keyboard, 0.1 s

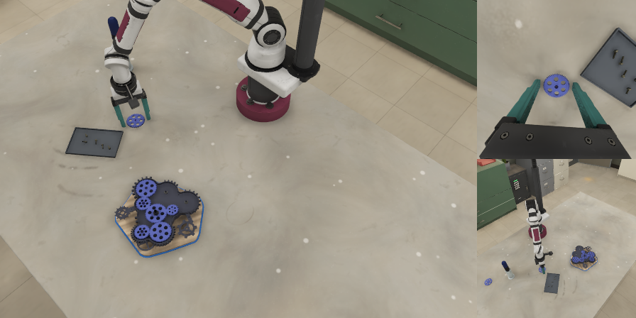R -313 1011 843, 0 100 0, -93 0 -36, 66. Camera 1024, 0 82 57, 100 0 0

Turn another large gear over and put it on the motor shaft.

> x4
